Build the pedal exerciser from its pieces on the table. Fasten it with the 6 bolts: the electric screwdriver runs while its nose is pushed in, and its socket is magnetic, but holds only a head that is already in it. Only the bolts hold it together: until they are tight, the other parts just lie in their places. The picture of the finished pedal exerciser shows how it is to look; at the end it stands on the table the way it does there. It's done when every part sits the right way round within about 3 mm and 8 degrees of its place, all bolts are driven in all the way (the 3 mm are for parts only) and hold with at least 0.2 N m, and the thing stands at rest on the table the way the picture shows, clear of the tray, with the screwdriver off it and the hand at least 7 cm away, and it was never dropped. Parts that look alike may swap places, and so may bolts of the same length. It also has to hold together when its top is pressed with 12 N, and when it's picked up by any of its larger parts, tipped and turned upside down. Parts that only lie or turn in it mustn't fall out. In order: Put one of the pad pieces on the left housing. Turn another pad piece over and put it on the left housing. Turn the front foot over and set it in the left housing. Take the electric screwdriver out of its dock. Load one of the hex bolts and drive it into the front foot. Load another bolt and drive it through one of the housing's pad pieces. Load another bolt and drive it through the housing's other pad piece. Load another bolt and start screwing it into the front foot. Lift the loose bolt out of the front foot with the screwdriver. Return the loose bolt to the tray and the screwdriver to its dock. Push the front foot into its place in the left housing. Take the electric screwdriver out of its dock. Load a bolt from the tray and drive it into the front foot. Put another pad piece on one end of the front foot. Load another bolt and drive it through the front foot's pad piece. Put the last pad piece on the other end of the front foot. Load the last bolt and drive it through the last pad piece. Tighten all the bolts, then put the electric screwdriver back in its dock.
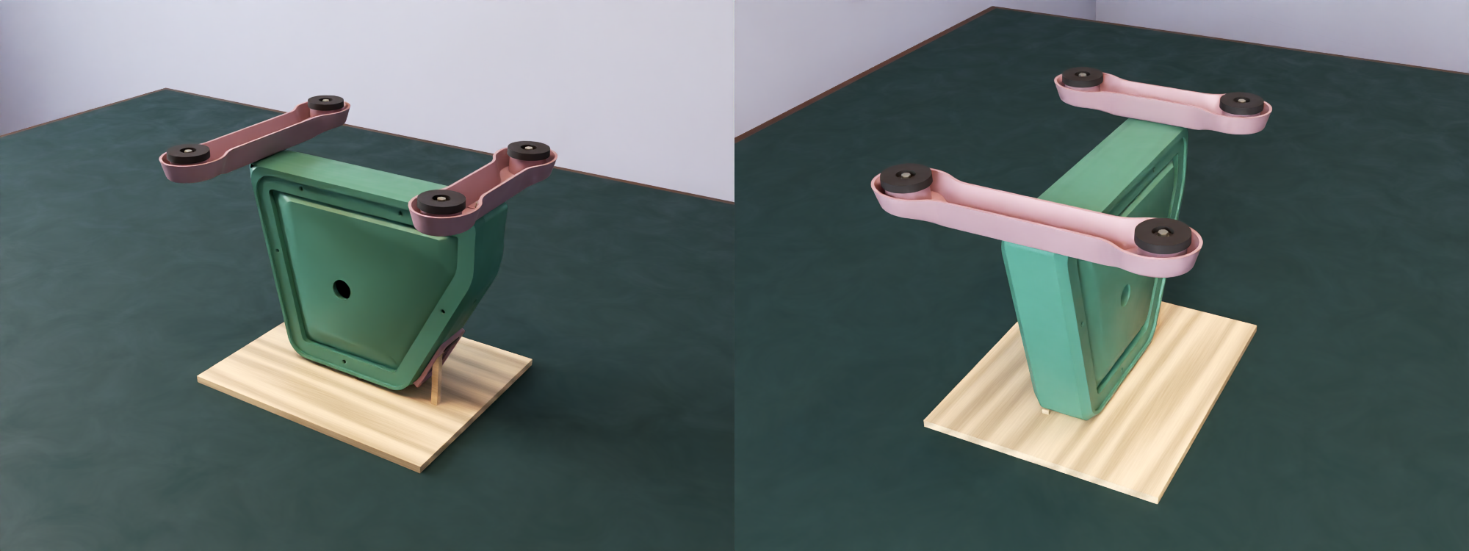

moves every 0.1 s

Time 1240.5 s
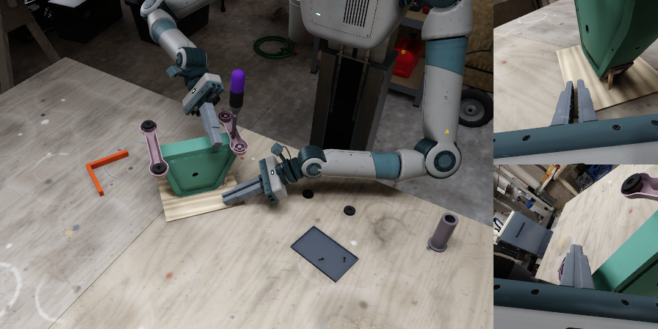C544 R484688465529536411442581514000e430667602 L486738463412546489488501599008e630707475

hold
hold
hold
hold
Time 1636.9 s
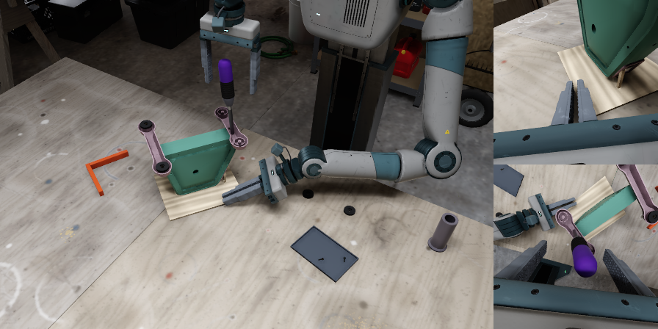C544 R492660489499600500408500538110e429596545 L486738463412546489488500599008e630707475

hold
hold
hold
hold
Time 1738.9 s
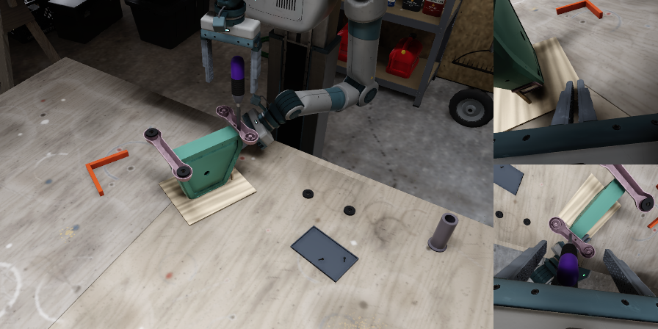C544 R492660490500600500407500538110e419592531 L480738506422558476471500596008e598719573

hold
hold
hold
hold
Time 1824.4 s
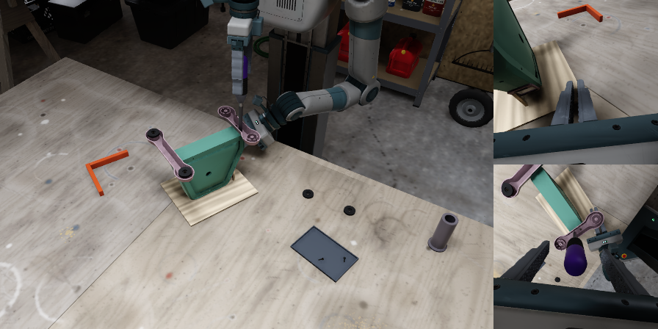C544 R499660493498600492519508598100e423581532 L480738506420555475470501596008e599719574

hold
hold
hold
hold
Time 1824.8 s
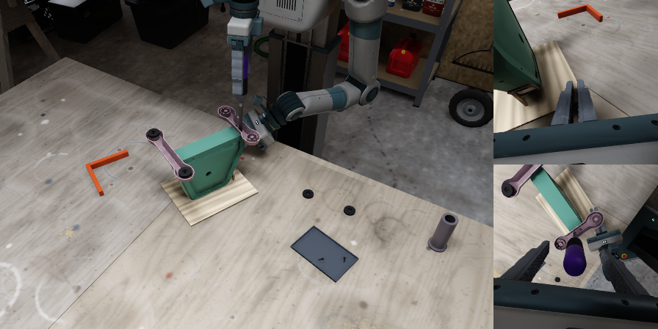C544 R499660493498600492519508598100e423581532 L480738506420555475470501596008e599719574

hold
hold
hold
hold
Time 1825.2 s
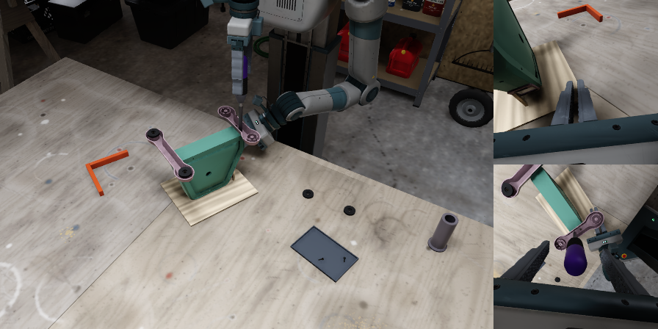C544 R499660493498600492519508598100e423581532 L480738506420555475470501596008e599719574

hold
hold
hold
hold
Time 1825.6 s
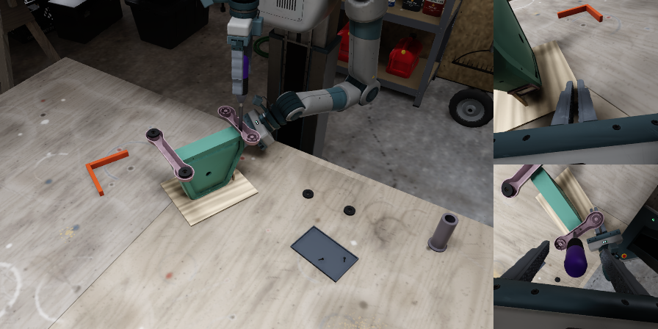C544 R499660493498600492519508598100e423581532 L480738506420555475470501596008e599719574

hold
hold
hold
hold
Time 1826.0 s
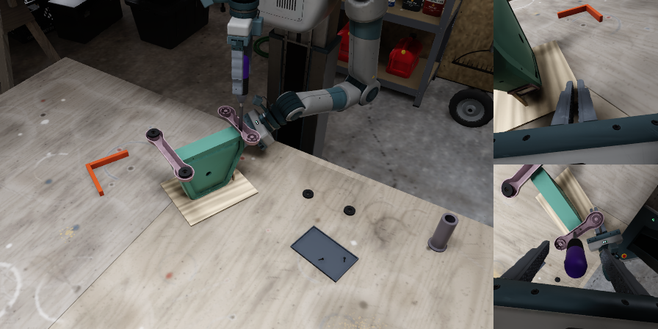C544 R499660493498600492519508598100e423581532 L480738506420555475470501596008e599719574

hold
hold
hold
hold
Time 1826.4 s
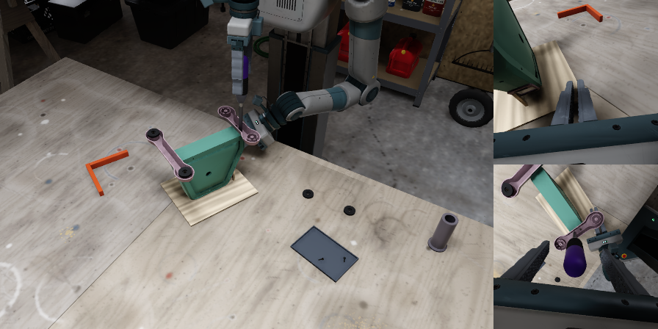C544 R499660493498600492519508598100e423581532 L480738506420555475470501596008e599719574

hold
hold
hold
hold
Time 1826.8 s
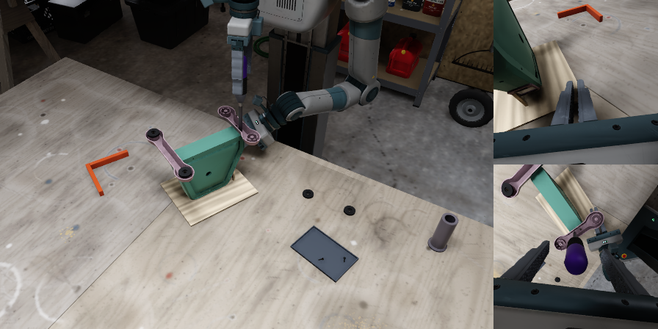C544 R499660493498600492519508598100e423581532 L480738506420555475470501596008e599719574

hold
hold
hold
hold
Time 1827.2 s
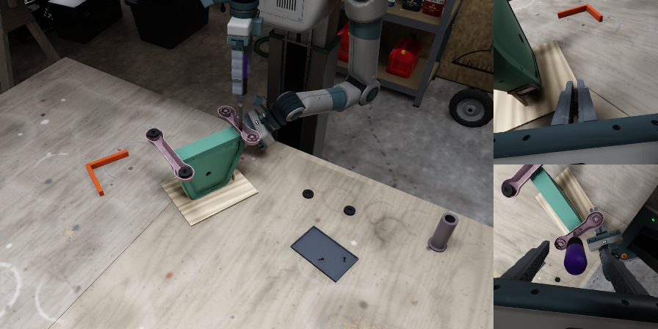C544 R499660493498600492519508598100e423581532 L480738506420555475470501596008e599719574

hold
hold
R499500500500500500462
R498500500
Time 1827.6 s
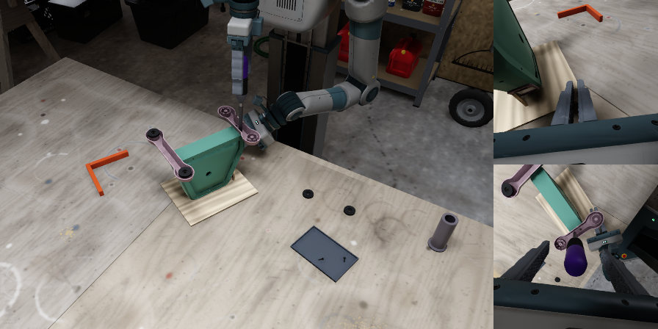C544 R499660493498600492519508598100e423581532 L480738506420555475470501596008e599719574

hold
hold
hold
R498500498
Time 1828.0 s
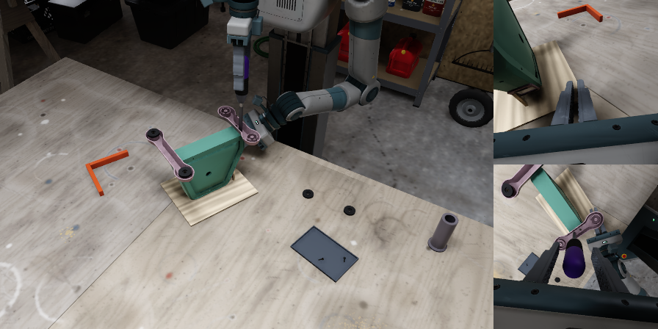C544 R499660493498600492519509598062e423581532 L480738506420555475470501596008e599719574

hold
hold
hold
R499501499500500500460
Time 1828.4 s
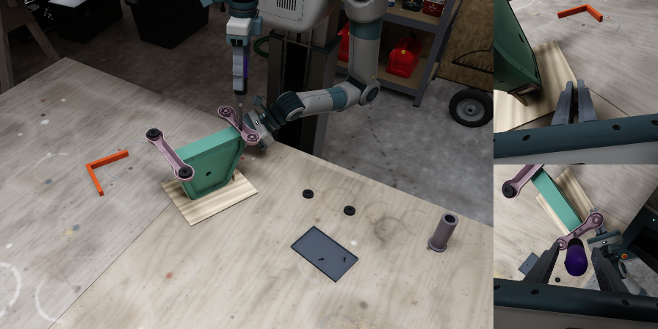C544 R498660493498600492519509598061e423581532 L480738506420555475470501596008e599719574

R499501499500500500460
R499501499500500500460
R500501501500500499490
R500500501501500499490
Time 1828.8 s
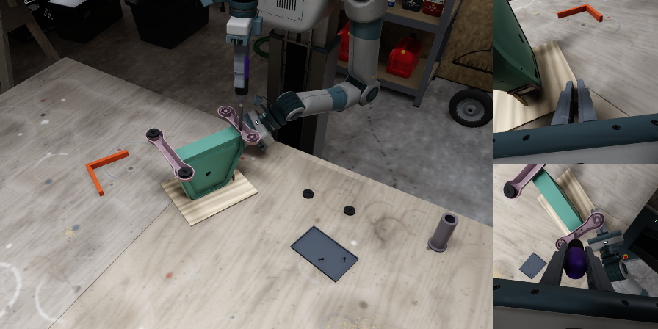C544 R498660493498600491519510598033e423581532 L480738506420555475470501596008e599719574

R500500500501500499490
hold
hold
hold
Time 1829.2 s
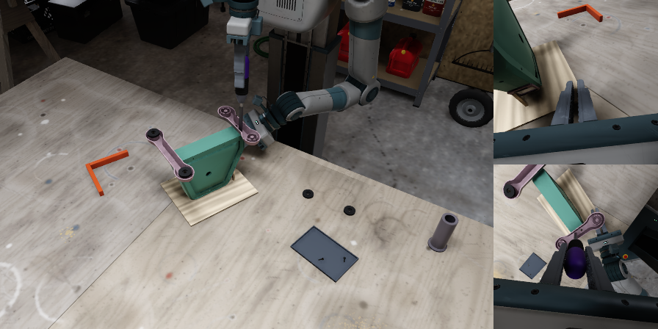C544 R498660492498600491519509598033e423581532 L480738506420555475470500596008e599719574

hold
hold
hold
hold
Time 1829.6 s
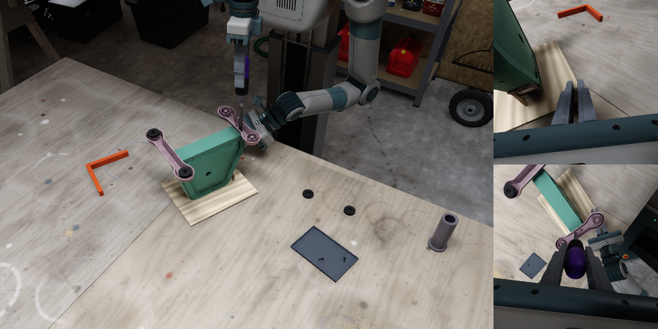C544 R498660492498600491519510598033e423581532 L480738506420555475470500596008e599719574

hold
hold
hold
hold
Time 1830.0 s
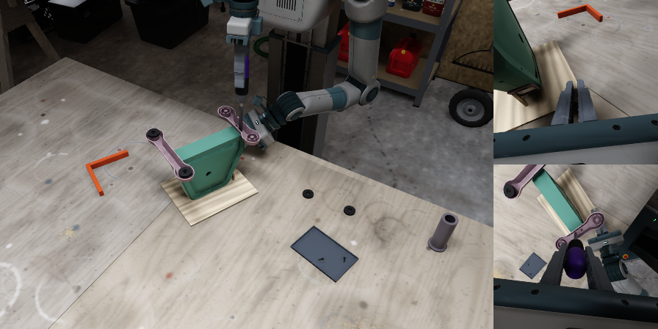C544 R499660493498600491519510598033e423581532 L480738506420555475470500596008e599719574

hold
hold
hold
L504529503
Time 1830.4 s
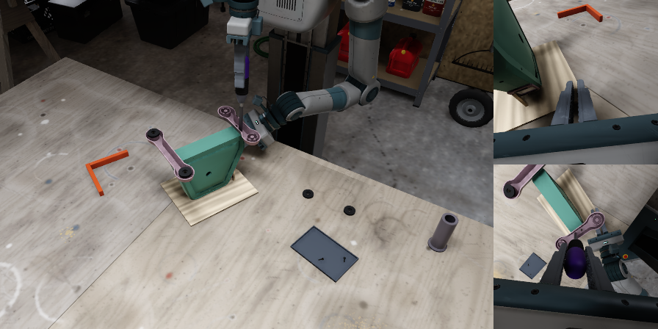C544 R499660492498600491519510598033e423581532 L480738506420555475470500596008e599719574

L504527503
L504524503
L504520502
L504517502
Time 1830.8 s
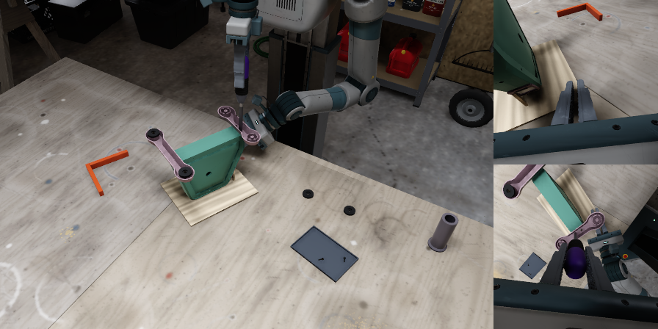C544 R498660492498600491519509598033e423581532 L480738506421556475471500596008e599719574

L503513502
L503509502
L503505503
L503502502
